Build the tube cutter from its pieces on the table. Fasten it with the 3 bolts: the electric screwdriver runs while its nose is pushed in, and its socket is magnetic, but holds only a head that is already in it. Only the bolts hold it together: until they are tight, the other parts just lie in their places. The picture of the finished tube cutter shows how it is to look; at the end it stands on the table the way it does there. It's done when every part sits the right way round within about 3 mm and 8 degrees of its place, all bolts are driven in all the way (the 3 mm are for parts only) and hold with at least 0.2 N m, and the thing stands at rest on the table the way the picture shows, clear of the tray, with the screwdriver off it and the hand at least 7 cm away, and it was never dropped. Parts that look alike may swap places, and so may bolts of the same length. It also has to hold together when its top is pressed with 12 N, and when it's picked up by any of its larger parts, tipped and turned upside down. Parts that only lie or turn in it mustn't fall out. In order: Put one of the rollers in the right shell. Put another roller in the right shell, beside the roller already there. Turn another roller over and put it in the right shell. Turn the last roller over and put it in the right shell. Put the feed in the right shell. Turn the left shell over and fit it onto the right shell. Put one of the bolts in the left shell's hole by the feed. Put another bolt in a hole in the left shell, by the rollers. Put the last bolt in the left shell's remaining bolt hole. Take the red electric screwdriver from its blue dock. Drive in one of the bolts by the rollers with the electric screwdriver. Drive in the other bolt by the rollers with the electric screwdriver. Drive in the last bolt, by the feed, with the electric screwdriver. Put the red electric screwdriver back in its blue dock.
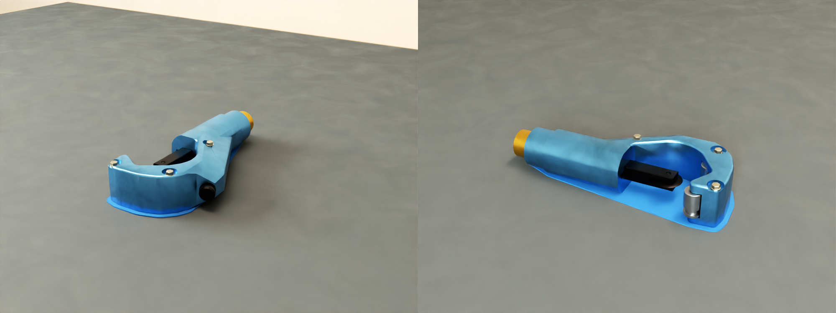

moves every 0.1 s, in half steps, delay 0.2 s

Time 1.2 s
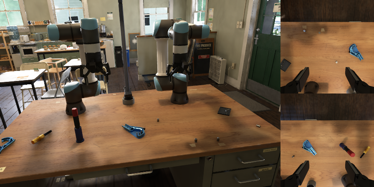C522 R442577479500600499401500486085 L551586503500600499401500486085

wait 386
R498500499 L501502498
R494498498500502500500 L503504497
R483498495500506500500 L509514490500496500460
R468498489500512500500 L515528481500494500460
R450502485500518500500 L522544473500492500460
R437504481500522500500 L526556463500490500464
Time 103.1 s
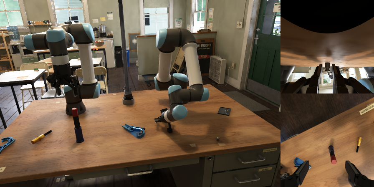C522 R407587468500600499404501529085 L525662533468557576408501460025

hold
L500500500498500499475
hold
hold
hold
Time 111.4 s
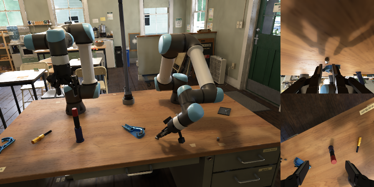C522 R407587468500600499404501529085 L522657481446570547434499425025

L502500499508500508500
hold
L500502500501502502500
hold
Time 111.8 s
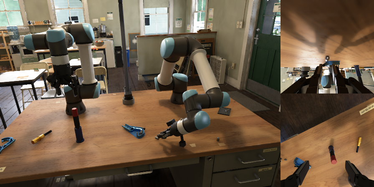C522 R407587468500600499404501529085 L523656480440560552434499425025

hold
hold
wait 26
L497504503
L494508507
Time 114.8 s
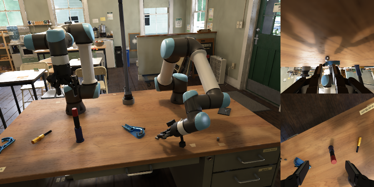C522 R407587468500600499404501529085 L523657480440559553433499425025

L489516510502500501500
L487520509
L490518508
L494512507500502500500
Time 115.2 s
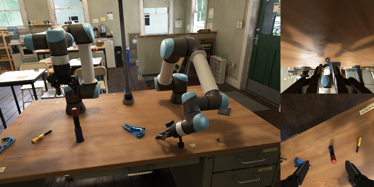C522 R407587468500600499404501529085 L521659482440559554433500425025

L497508503
L498504501500500500500
hold
L500502500
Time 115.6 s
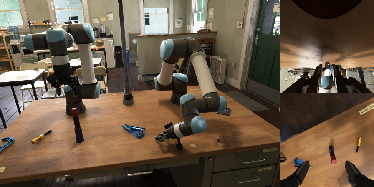C522 R407587468500600499404501529085 L520662483440559554433500426025

L500500500500500500475
L500500500
hold
hold
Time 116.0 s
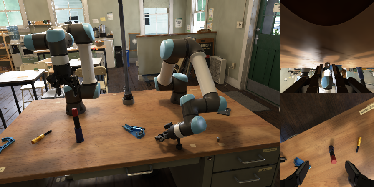C522 R407587468500600499404501529085 L520662483440559554433500426014

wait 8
L500496500
L500490500
L500480500499498498500
L498474501498498493500
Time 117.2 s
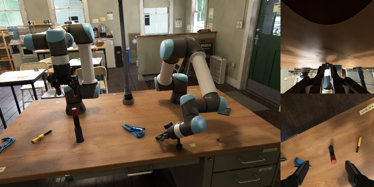C522 R407587468500600499404501529085 L520662483440559554433500426013

L491472504495496486500
L484476504491492481500
L480478505488490474500
L478484505487490470500
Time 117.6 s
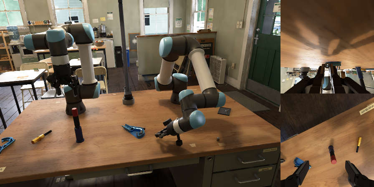C522 R407587468500600499404501529085 L519657483442563552434502425013

L478488505487490470500
L478488507485488469500
L478490507485488469500
L478490507485488469500
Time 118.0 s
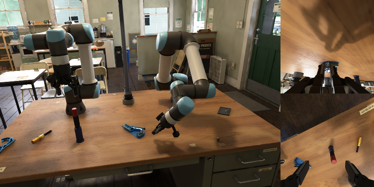C522 R407587468500600499404501529085 L514653484453578542442508419013

L480490507487490470500
L480490507487490470500
L478492507488488468500
L478492507488488468500
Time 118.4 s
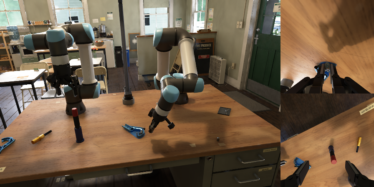C522 R407587468500600499404501529085 L509650486469590530452512413013

L478494507488490468500
L478494507487490470500
L478494507485490469500
L480494507485490469500
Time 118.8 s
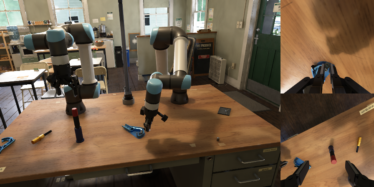C522 R407587468500600499404501529085 L504649487490597520463515408013

L480496507488490468500
L478496507488488468500
L477496508487488470500
L479496509487490470500
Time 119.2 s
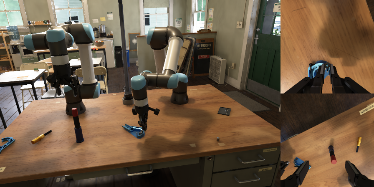C522 R407587468500600499404501529085 L500647488512599510474513404013

L480498507488490468500
L480500507488490468500
L477502508488490468500
L477504508489490470500
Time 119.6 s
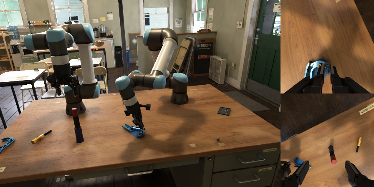C522 R407587468500600499404501529085 L495647490533594503486508401013

L482508506490490475500
L488514505491492479500
L493520504495496486500
L495518503498498493500
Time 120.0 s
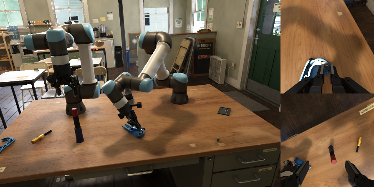C522 R407587468500600499404501529085 L490648491553585499495502400013

L498512499
L498508499
L500504500
hold
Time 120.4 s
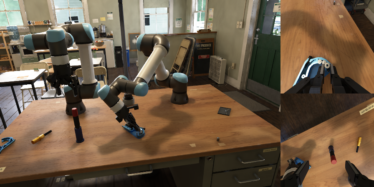C522 R407587468500600499404501529085 L489651492559581498498500400013

hold
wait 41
L500502500500498500500
L501506498
L502508499501498502500
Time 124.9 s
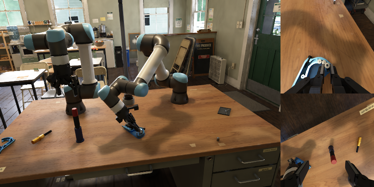C522 R407587468500600499404501529085 L489652492559581498498500400013

L502508501501498502500
L500508500
L500510500
L500510500
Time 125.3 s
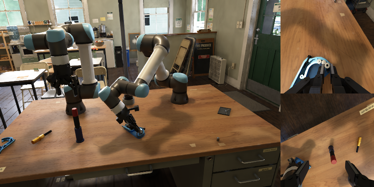C522 R407587468500600499404501529085 L489653492558582500499500400013

L500510500
L500510500
L500510500
L500508500
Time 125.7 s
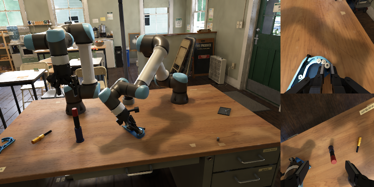C522 R407587468500600499404501529085 L489655492558582500499500400013

L500508500
hold
L500502500
hold
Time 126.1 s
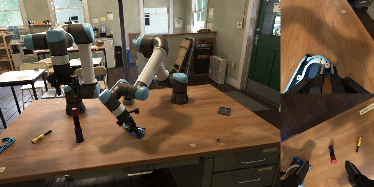C522 R407587468500600499404501529085 L489657492558582500499500400013

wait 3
L500500500500500500514
L500500500500500500506
hold
hold
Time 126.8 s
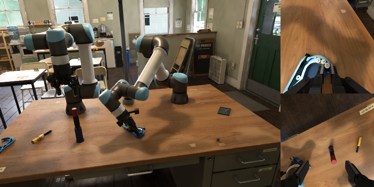C522 R407587468500600499404501529085 L489658492558582500499500400024

hold
hold
hold
hold
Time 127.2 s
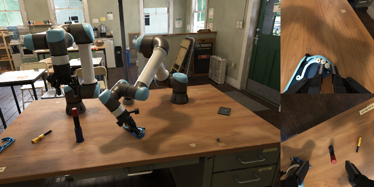C522 R407587468500600499404501529085 L489658492558582500499500400020

hold
L500498500
L500492500
L498480499
L498468499
L498460499
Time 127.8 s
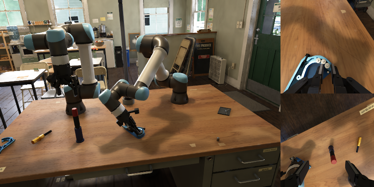C522 R407587468500600499404501529085 L489657492558582500499500400019

L498462499
L498474501
L499486502
hold
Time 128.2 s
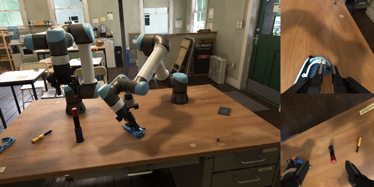C522 R407587468500600499404501529085 L489649492558582500499500400019

hold
hold
hold
hold
hold
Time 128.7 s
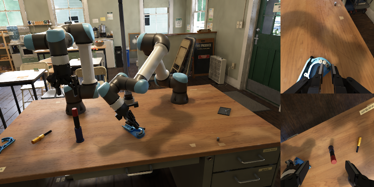C522 R407587468500600499404501529085 L489647492558582500499500400019

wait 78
L501496498
L505490497499500502506
L513482497500500506500
L530476496501500511500
L549474494501500519500
L567476491502502525500
